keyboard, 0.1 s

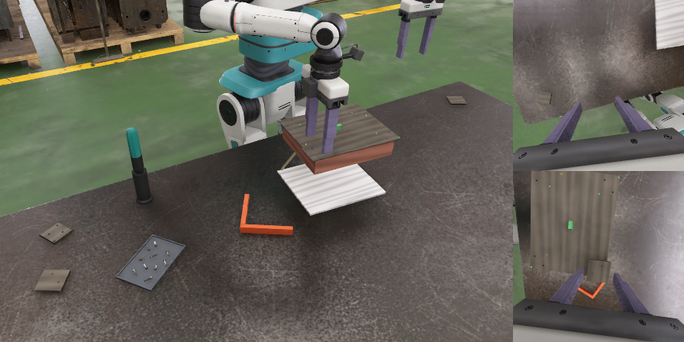R 146 573 906, 0 100 0, 38 0 -93, 70. L 504 558 1413, -1 100 0, -92 0 -38, 80. Base. Camera 802, 0 59 81, 100 0 0

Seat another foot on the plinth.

L> d12 f9 w6 e6
